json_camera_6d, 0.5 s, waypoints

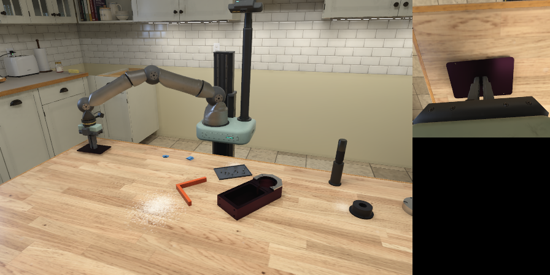R -591 45 1435, 1 92 39, 96 10 -27, 7. Base. Camera 608, -2 -92 -38
{"arm": {"position": [-0.591, 0.045, 1.435], "rotation": [0.292, -0.377, 0.879, 0.956, 0.103, -0.274], "gripper": 0.007}, "base": [0.000, 0.000, 0.000]}

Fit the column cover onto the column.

{"arm": {"position": [-0.592, 0.011, 1.421], "rotation": [0.284, -0.376, 0.882, 0.959, 0.092, -0.269], "gripper": 0.000}, "base": [0.000, 0.000, 0.000]}
